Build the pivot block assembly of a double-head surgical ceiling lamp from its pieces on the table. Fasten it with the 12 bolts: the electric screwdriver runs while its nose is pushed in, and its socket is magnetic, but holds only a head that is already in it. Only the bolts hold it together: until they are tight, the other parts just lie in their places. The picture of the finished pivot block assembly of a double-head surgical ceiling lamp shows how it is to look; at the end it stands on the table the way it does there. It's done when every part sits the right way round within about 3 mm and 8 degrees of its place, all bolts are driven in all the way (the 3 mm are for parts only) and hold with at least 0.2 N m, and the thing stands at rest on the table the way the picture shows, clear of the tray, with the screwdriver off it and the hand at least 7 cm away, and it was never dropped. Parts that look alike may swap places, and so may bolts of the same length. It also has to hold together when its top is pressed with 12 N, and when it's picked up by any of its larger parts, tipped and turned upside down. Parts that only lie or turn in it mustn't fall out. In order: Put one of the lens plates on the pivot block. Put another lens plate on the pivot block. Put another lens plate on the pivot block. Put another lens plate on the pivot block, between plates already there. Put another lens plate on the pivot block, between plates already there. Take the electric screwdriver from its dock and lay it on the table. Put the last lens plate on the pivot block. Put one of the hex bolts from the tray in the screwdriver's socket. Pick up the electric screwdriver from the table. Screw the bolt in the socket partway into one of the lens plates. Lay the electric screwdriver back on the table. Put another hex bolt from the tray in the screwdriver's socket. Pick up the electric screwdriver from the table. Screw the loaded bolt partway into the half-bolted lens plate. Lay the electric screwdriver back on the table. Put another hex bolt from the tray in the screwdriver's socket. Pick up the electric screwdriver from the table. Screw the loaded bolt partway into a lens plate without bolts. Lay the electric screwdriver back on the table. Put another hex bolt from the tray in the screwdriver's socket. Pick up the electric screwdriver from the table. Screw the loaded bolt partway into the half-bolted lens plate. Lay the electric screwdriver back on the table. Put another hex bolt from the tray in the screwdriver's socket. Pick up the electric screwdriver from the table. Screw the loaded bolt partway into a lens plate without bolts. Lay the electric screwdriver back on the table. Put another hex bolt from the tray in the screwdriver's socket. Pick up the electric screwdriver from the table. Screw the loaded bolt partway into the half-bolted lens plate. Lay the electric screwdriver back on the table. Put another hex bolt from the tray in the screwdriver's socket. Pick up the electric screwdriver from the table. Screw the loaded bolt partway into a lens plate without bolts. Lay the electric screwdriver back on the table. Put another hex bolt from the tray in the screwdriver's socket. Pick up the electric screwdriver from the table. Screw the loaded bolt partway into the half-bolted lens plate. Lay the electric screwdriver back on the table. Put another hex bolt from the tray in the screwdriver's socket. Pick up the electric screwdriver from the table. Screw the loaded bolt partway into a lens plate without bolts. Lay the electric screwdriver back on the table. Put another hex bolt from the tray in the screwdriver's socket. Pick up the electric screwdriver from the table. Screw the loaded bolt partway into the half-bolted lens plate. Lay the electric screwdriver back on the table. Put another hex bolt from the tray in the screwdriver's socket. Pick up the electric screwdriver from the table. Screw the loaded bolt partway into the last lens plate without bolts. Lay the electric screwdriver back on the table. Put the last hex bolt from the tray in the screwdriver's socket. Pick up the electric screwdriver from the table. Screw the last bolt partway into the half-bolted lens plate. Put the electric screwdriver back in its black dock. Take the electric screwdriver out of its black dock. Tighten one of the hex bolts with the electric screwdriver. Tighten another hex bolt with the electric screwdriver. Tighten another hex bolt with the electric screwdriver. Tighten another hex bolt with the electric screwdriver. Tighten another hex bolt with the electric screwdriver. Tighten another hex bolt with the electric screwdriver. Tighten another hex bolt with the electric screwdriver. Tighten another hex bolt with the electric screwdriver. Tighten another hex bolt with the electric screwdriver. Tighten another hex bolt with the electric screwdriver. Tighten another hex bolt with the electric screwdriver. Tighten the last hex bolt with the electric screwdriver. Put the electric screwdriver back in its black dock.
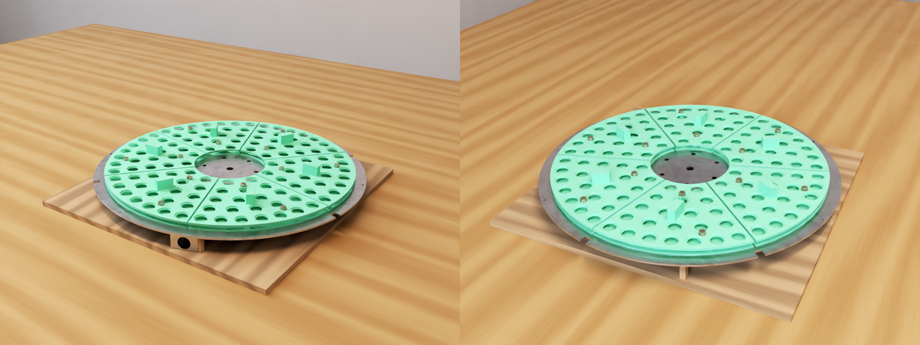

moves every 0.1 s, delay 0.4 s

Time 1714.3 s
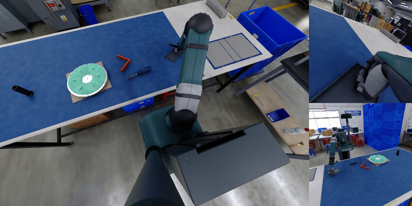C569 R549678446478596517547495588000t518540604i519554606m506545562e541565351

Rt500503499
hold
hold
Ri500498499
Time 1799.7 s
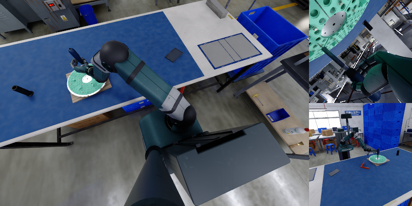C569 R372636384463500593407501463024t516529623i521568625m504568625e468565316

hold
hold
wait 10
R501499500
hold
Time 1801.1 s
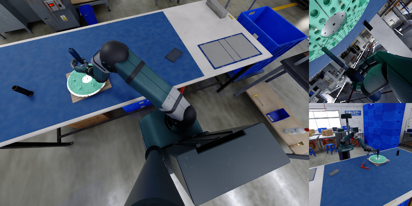C569 R372636384463500593407501463024t516529623i521568625m504568625e468565316

hold
hold
hold
hold
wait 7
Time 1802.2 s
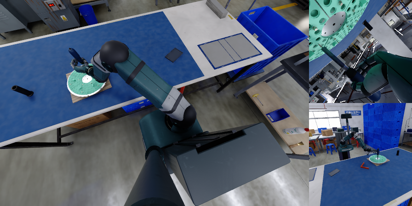C569 R373636384463500593407501463024t516529623i521568625m504568625e468565316

R501500500
R501502500
R501503500
R500502500
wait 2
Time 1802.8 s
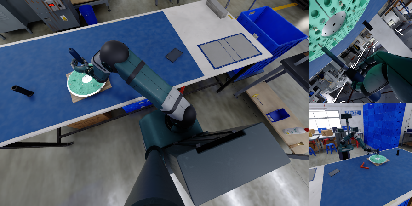C569 R373636384463500593407501463024t516529623i521568625m504568625e468565316

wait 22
R500499500
R499499499
R498499499
hold
hold
hold
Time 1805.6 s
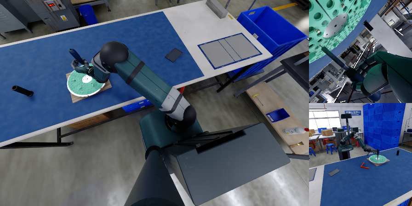C569 R373637384463500593407501463024t516529623i521568625m504568625e468565316

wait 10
R500499499
hold
hold
hold
hold
hold
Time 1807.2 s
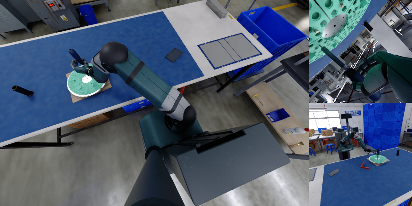C569 R372637383462500593407501462024t516529623i521568625m504568625e468566316

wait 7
R501501500
R501504500
R500504500
R500502500
hold
hold
hold
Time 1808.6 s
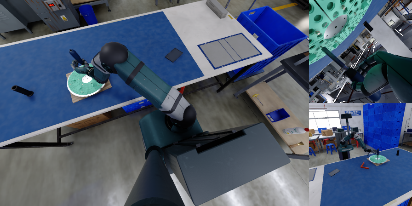C569 R372639383462500593407501462024t516529623i521568625m504568625e467566316

Rt502525491
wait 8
R500502500
R500506500
R500507500500500500500
R500506500e501506499
hold
hold
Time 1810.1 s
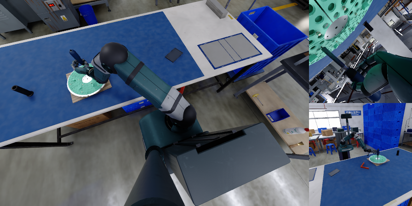C569 R372639384462500593407501462024t516529623i521568625m504568625e467567316

hold
Rt504525491
hold
hold
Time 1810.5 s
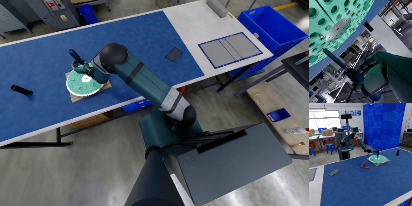C569 R372638384462499593407500462024t515529623i521568625m504568625e467566316

hold
hold
hold
hold
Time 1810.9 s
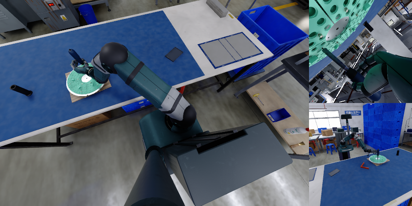C569 R372638384462499593407500462024t515529623i521568625m504568625e467566316

hold
hold
R501503500
Rt504525491
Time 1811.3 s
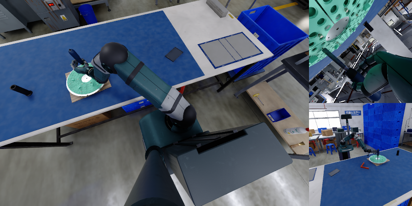C569 R372638384462499593407500462024t515529623i521568625m504568625e467566316

hold
hold
hold
hold
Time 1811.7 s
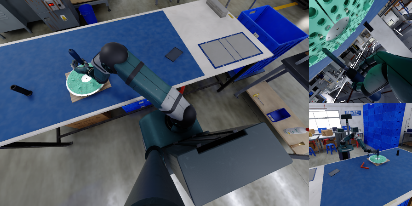C569 R372638384462499593407500462024t515529623i521568625m504568625e467566316

hold
hold
Rt504525491
hold
